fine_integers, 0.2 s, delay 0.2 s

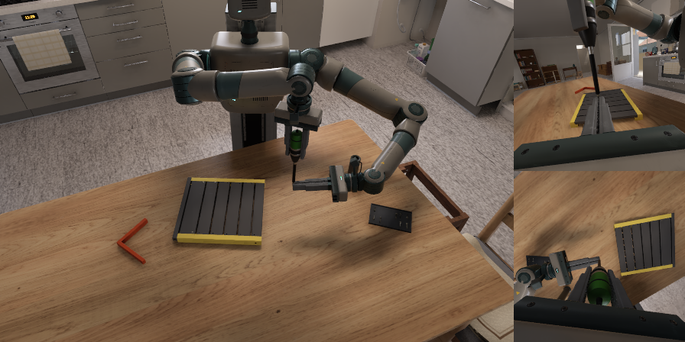R 553 168 315, 0 0 -100, -34 -94 0, 37. L 551 178 158, 0 -99 -11, -100 0 0, 2. Base. Camera 1431 92 1114, -70 -4 -71, -4 100 -2
55251,16788,31476,-30923,5457,66,3660,55093,17785,15841,12907,-12863,11549,171,0,0,0

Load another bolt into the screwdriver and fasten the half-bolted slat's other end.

55246,16782,31585,-30921,5457,64,2668,55034,17888,16181,12907,-12866,11546,0,1,-2,-4
